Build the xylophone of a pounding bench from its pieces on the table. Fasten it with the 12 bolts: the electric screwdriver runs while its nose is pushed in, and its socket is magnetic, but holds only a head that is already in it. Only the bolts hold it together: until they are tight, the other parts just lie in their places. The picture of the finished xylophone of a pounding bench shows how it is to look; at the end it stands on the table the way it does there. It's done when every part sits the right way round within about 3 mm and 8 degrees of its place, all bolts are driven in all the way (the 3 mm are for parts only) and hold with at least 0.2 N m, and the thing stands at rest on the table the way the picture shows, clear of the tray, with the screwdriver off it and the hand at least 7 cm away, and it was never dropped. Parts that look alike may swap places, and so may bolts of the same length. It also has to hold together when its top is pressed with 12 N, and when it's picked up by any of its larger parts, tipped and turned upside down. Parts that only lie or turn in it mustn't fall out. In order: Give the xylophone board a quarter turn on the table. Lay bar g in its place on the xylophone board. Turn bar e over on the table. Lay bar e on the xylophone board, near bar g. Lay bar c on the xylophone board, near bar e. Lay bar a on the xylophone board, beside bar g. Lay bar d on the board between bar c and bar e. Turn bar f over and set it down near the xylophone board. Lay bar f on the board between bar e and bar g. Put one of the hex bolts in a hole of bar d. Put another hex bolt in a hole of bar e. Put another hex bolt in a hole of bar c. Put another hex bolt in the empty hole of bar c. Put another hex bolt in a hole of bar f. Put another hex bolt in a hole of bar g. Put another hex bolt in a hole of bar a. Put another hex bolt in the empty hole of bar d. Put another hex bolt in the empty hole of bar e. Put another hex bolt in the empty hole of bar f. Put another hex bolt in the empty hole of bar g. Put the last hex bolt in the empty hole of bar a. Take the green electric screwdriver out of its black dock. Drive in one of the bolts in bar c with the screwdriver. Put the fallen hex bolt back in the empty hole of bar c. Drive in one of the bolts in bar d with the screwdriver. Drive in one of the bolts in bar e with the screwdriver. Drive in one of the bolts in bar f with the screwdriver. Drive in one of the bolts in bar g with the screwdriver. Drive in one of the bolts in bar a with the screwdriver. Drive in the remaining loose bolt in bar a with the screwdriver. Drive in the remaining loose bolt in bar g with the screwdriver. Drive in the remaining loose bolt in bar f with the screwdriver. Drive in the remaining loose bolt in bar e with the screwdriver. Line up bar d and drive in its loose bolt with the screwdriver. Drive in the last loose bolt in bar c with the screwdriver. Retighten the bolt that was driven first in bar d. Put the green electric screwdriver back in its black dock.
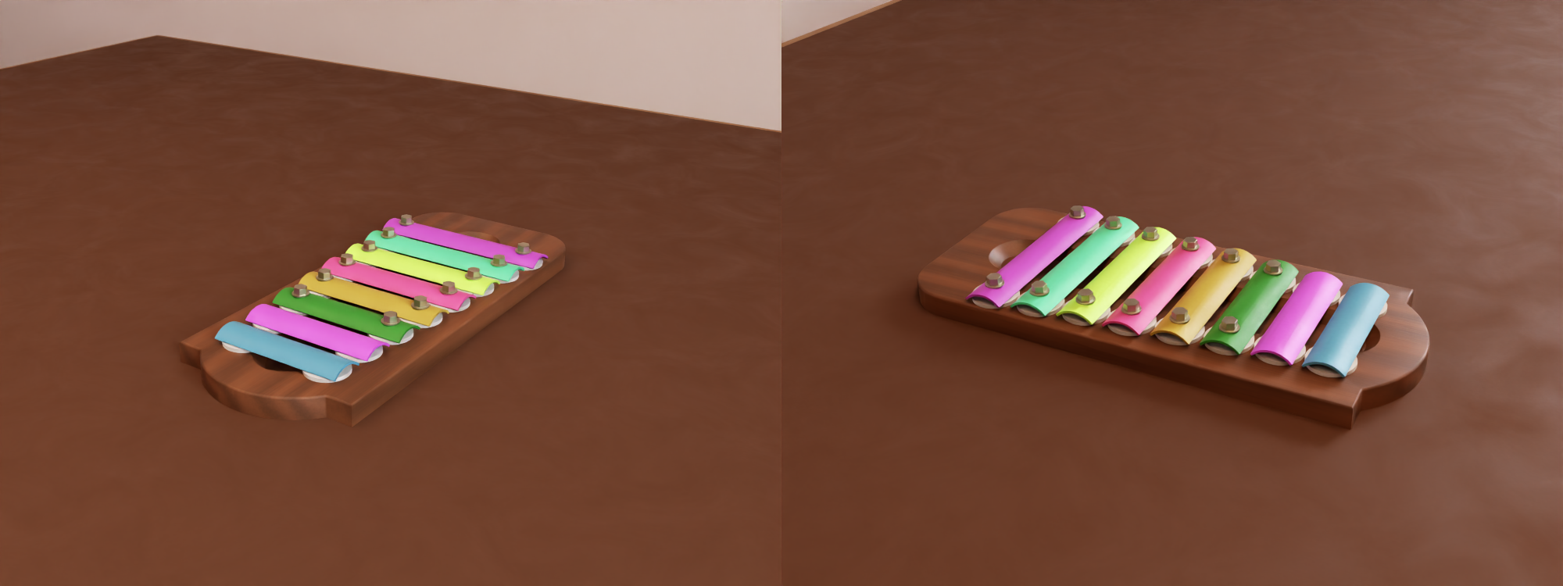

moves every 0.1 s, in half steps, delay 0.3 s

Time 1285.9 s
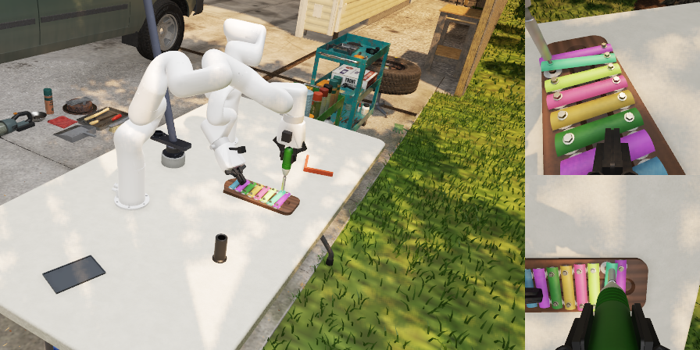C529 R549706654504600504591499458035e449621616 L509741659558556442430499429000e489614740

hold
hold
hold
hold
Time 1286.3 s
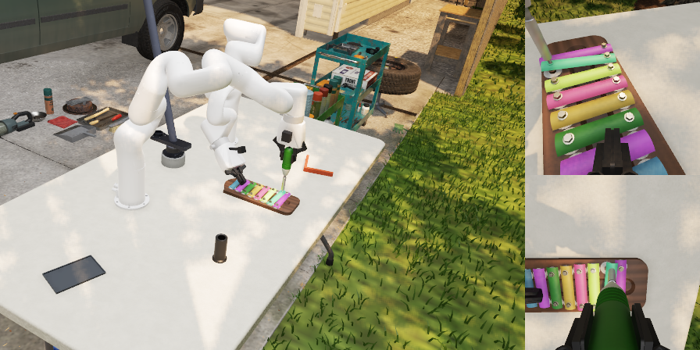C529 R549706654504600504591499458035e449621616 L509741659558556442430499429000e489614740

hold
hold
hold
hold
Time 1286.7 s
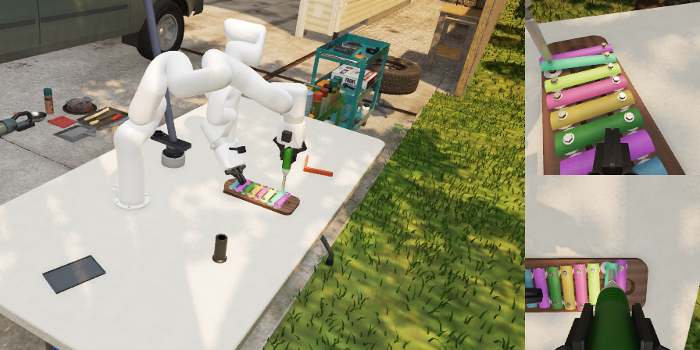C529 R549706654504600504591499458035e449621616 L509741659558556442430499429000e489614740

hold
hold
hold
hold
